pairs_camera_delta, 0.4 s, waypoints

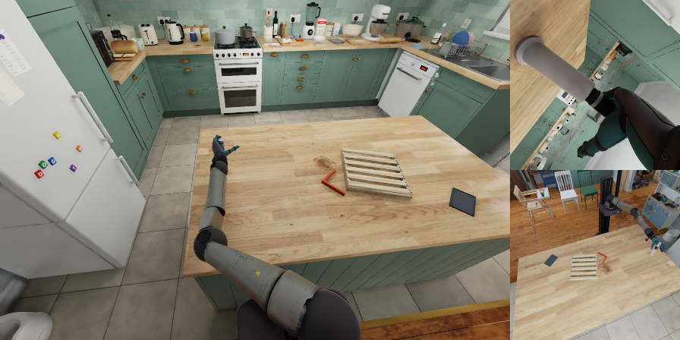R -141 -136 1053, 53 -54 65, -85 -32 43, 96, tips 15 -9 124, 21 102 125, 4 102 125, -13 103 121, -28 102 104. Base. Camera 808, 0 -70 -71

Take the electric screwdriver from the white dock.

position x=+2 y=-1 z=+1 rotation rx=+0.1 ry=-0.1 rz=-0.1 grip=-1 thumb thumb_x=+0 thumb_y=+0 thumb_z=+0 index index_x=+0 index_y=-1 index_z=+0 middle middle_x=+0 middle_y=-1 middle_z=+0 ring ring_x=+0 ring_y=+0 ring_z=+0 little little_x=+0 little_y=+0 little_z=+0 | base forward=+0 left=+0 turn_left=+0.0
